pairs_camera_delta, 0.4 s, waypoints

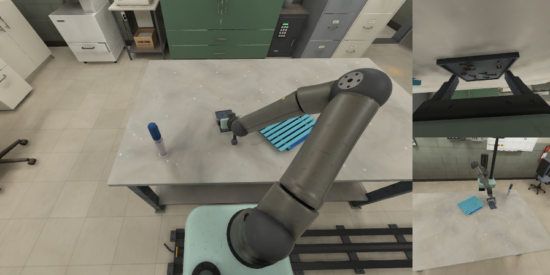R 111 -97 870, -14 -25 96, -98 14 -10, 96. Base. Camera 672, 0 -57 -82

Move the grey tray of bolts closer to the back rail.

position x=+0 y=+0 z=+0 rotation rx=+0.1 ry=+0.0 rz=+0.0 grip=+14
